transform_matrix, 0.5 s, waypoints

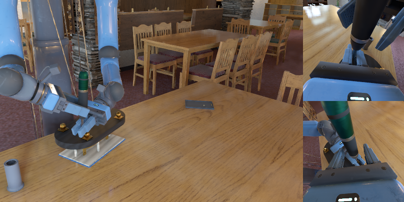R 525 -109 217, 9 86 -50, 99 -15 -6, 60. L 529 -126 138, 45 -84 -30, -86 -50 8, 14. Base. Camera 1291 -403 573, -74 55 -38, 58 81 3
right matrix: 0.128 0.987 0.095 0.525 0.488 -0.146 0.861 -0.109 0.863 -0.064 -0.500 0.217; gripper: 0.060
left matrix: 0.219 -0.864 0.454 0.529 -0.224 -0.498 -0.838 -0.126 0.950 0.081 -0.302 0.138; gripper: 0.014
base: 0.000 0.000 0.000

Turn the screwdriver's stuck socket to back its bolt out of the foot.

right matrix: 0.128 0.987 0.095 0.525 0.488 -0.146 0.860 -0.109 0.863 -0.064 -0.501 0.217
left matrix: 0.217 -0.863 0.456 0.529 -0.225 -0.499 -0.837 -0.125 0.950 0.079 -0.303 0.138; gripper: 0.000
